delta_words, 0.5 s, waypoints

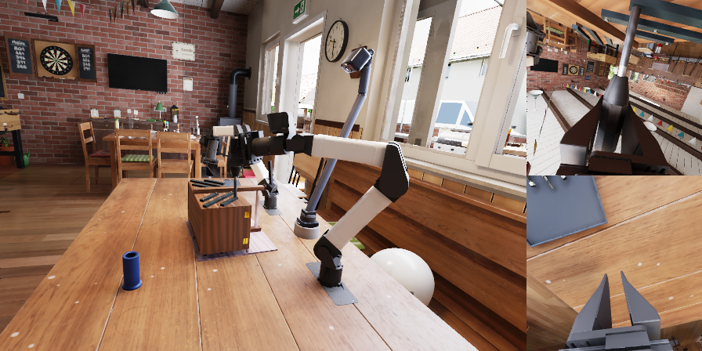R -257 407 1581, -14 99 -8, 14 -6 -99, 22. L -81 185 880, -86 21 47, -47 2 -88, 34. Camera 483, 2 24 97, 100 -7 0

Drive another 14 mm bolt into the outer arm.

R right 71 down 12 away 81 tipaway 4 ccw 2 tipright 5 L right 0 close 11
